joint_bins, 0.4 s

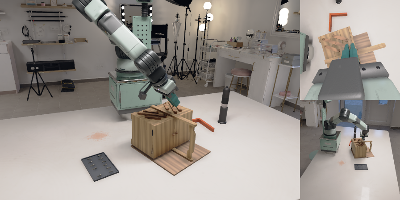R joints 52 54 59 115 -10 43 -97, 400 41 217, -14 60 -79, 97 22 0, 6. Camera 1160 -374 549, -87 35 -35, 37 93 2

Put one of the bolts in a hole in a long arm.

161 215 139 77 154 199 78 0
